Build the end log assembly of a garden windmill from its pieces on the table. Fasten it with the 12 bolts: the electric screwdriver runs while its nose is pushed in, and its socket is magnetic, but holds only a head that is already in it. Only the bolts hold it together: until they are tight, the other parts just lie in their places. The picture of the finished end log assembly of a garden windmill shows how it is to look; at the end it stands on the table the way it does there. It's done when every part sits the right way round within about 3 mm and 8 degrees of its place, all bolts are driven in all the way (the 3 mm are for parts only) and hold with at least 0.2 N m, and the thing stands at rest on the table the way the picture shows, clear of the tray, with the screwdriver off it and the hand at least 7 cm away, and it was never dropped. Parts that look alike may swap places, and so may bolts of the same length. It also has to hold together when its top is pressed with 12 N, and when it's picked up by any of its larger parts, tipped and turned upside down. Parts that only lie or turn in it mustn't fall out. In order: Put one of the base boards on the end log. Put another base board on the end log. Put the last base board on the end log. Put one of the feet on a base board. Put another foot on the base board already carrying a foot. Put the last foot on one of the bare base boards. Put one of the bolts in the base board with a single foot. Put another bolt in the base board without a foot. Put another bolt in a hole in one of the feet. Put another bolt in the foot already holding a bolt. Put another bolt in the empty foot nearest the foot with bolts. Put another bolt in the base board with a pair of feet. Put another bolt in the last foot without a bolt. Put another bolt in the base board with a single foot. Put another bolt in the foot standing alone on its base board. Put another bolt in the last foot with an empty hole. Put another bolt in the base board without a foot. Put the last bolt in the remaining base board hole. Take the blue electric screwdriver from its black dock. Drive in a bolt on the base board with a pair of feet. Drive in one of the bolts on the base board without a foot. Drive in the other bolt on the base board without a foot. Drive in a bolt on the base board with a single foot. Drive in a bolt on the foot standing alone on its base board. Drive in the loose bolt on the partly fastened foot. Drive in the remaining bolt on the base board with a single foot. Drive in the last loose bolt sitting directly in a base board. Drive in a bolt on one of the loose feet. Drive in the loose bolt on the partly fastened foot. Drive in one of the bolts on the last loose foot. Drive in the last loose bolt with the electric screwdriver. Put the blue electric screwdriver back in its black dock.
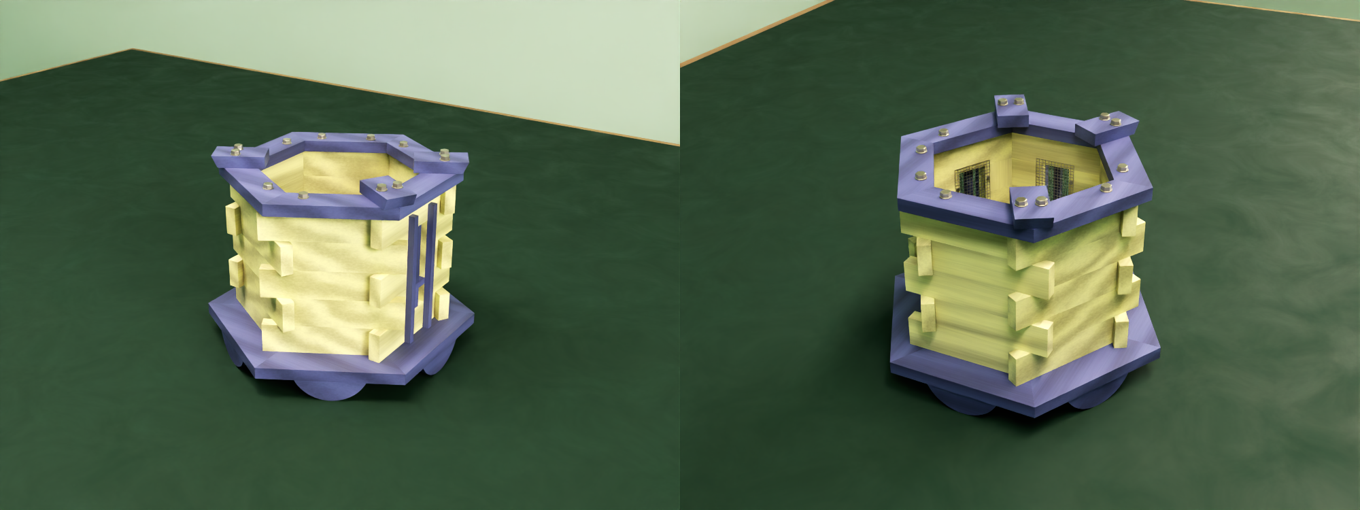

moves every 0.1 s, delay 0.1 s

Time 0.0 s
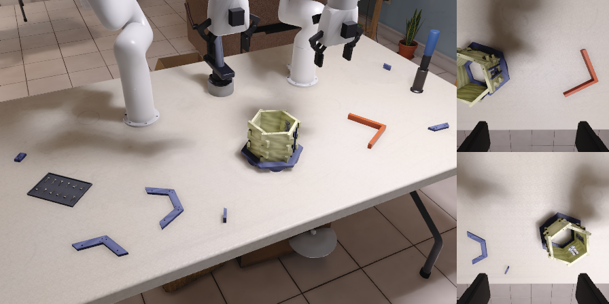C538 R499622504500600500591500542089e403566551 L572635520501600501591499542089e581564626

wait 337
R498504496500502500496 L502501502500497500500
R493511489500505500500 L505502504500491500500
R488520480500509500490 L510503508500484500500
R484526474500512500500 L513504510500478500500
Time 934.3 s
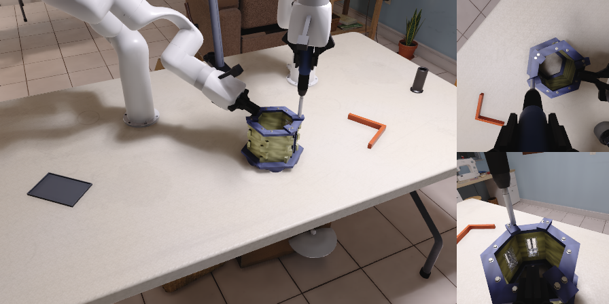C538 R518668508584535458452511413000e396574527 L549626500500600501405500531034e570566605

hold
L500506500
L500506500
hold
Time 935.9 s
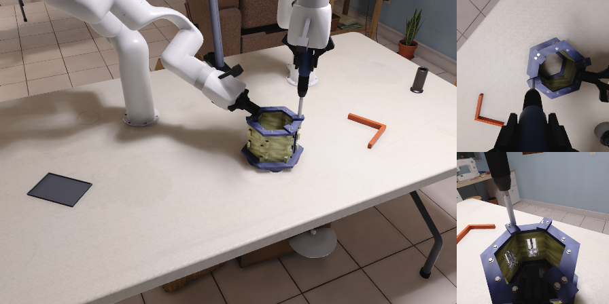C538 R518668508584535458452511413000e396574527 L549627500500600501405500531034e570566605

hold
hold
hold
hold
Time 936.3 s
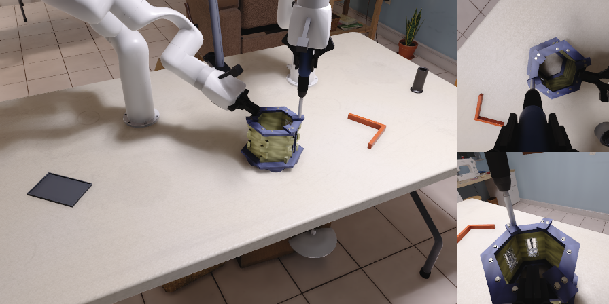C538 R518668508584535458452511413000e396574527 L549627500500600501405500531034e570566605

hold
L500507501
hold
hold
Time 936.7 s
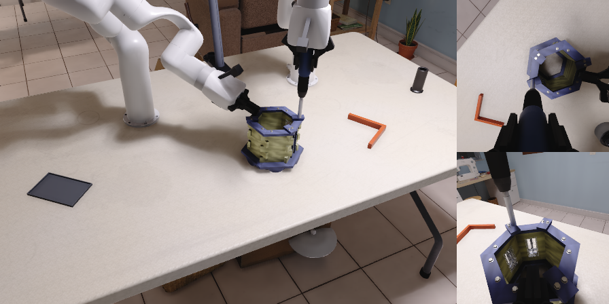C538 R518668508584535458452511413000e396574527 L549627500500600501405500531034e570566605

hold
hold
hold
hold
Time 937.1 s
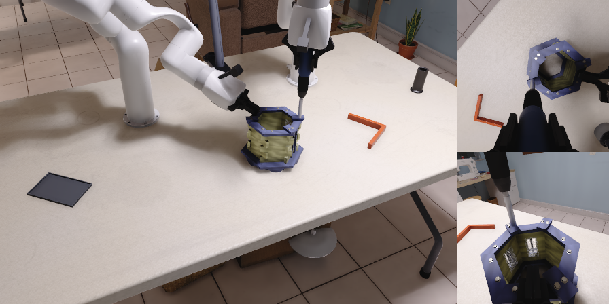C538 R518668508584535458452511413000e396574527 L549627500500600501405500531034e570566605

hold
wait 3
L500506500
L500503500
L500497500
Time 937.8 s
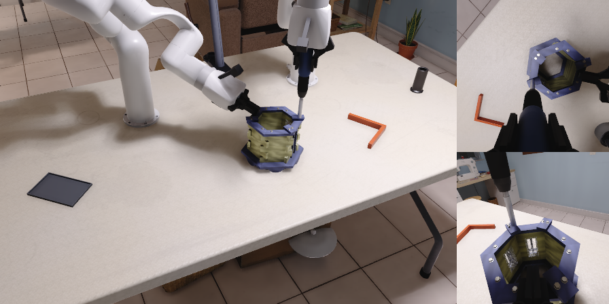C538 R518668508584535458452511413000e396574527 L549627500500600501405500531034e570566605

L500492500
L500490501
L500486502
L500485504
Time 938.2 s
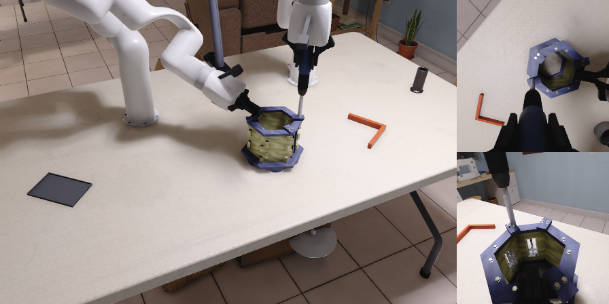C538 R518668508584535458452511413000e396574527 L549624501500600501405500531034e570566605

L500493506
L500499507
L500502505
L500503502
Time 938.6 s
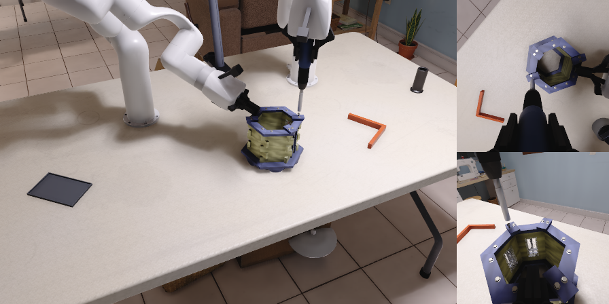C538 R518668508584535458452511413000e396574527 L549622503500600501405500532034e569565607

hold
hold
hold
hold
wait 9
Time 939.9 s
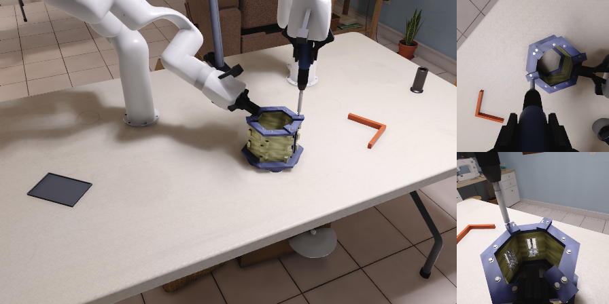C538 R518668508584535458452511413000e396574527 L549623503500600501405500531034e569565608

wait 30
L500500499
hold
L500501499
L500500500
L500501500
